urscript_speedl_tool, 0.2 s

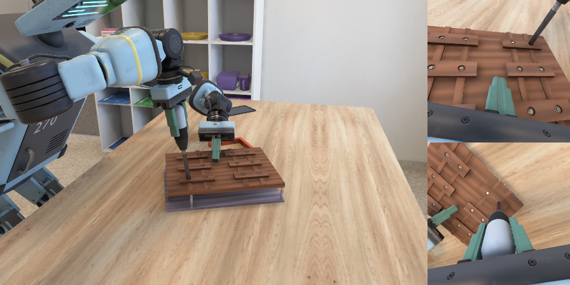R -88 315 867, 14 99 1, -43 7 -90, 36. L 2 454 994, -5 55 -84, -100 3 8, 0. Base. Camera 1286, 0 38 93, 100 1 0

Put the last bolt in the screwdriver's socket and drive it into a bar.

speedl(in_tool([0.000, 0.000, 0.000, 0.00, 0.00, 0.00]), a=5) # right
rq_move(195) # right
speedl(in_tool([0.000, 0.000, 0.000, 0.00, 0.00, 0.00]), a=5) # left
rq_move(255) # left
set_base([0.000, 0.000, 0.00])
